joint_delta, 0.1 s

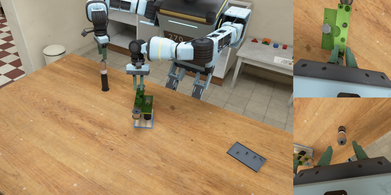R joints 135 65 -108 114 -81 88 -103, 443 -339 238, 0 -1 -100, -49 -87 1, 59. L joints 114 -3 -98 81 -106 92 108, 503 -57 158, 26 19 -95, 40 -91 -8, 21. Torso joints 429. Base. Camera 1325 487 861, -68 -41 -61, -53 85 3

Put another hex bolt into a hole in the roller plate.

L500499500499500500500502
